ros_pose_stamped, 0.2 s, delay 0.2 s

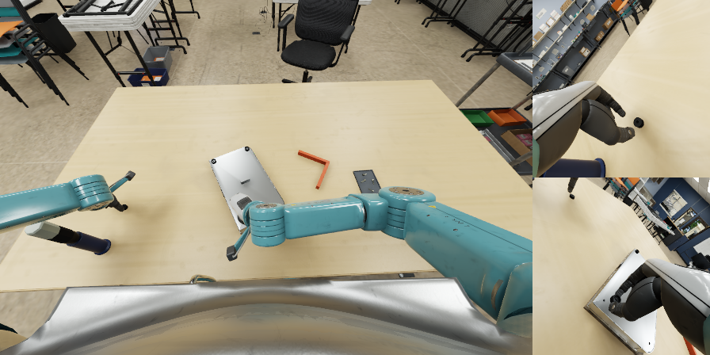R 330 62 832, 1 1 -100, 86 51 2, 6, tips 15 31 124, 16 60 125, 7 44 67. L 389 494 797, 1 2 -100, -34 -94 -2, 14, tips 15 -27 124, 15 -68 125, 6 -44 74. Base. Head -1 58. Camera 130 -1 1369, 53 -1 -85, -2 -100 0
right_pose: {position: {x: 0.3296, y: 0.0616, z: 0.8322}, orientation: {x: 0.495, y: 0.869, z: 0.008, w: 0.004}}
right_gripper: {position: 0.0057}
right_thumb: {thumb_x: 0.0150, thumb_y: 0.0313, thumb_z: 0.1239}
right_index: {index_x: 0.0157, index_y: 0.0603, index_z: 0.1255}
right_middle: {middle_x: 0.0068, middle_y: 0.0437, middle_z: 0.0670}
left_pose: {position: {x: 0.3886, y: 0.4940, z: 0.7970}, orientation: {x: -0.985, y: 0.171, z: -0.002, w: 0.012}}
left_gripper: {position: 0.0139}
left_thumb: {thumb_x: 0.0146, thumb_y: -0.0266, thumb_z: 0.1244}
left_index: {index_x: 0.0151, index_y: -0.0675, index_z: 0.1254}
left_middle: {middle_x: 0.0062, middle_y: -0.0436, middle_z: 0.0743}
base: {forward: 0.0000, left: 0.0000, turn_left: 0.000}
head: {pan: -0.022, tilt: 1.007}

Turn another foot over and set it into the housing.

right_gripper: {position: 0.0000}
right_thumb: {thumb_x: 0.0152, thumb_y: 0.0361, thumb_z: 0.1226}
right_index: {index_x: 0.0164, index_y: 0.0554, index_z: 0.1241}
right_middle: {middle_x: 0.0068, middle_y: 0.0436, middle_z: 0.0668}
left_pose: {position: {x: 0.3885, y: 0.4938, z: 0.7971}, orientation: {x: -0.985, y: 0.171, z: -0.002, w: 0.012}}
left_thumb: {thumb_x: 0.0148, thumb_y: -0.0272, thumb_z: 0.1244}
left_index: {index_x: 0.0146, index_y: -0.0664, index_z: 0.1253}
left_middle: {middle_x: 0.0058, middle_y: -0.0430, middle_z: 0.0740}
base: {forward: 0.0000, left: -0.0002, turn_left: 0.000}
